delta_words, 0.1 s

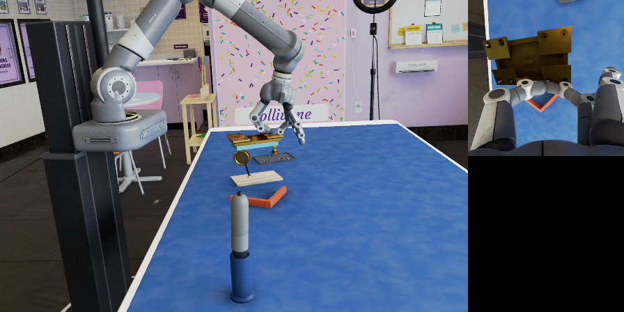R 96 337 1380, -23 97 10, 97 22 11, 0, tips 0 -11 156, 30 110 169, 0 7 160, -30 106 171. Base. Camera 504, -2 28 96, 100 6 0

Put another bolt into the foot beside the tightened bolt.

R right 1 up 2 away 1 tipaway 0t500502500i500504497m500496498r500500500
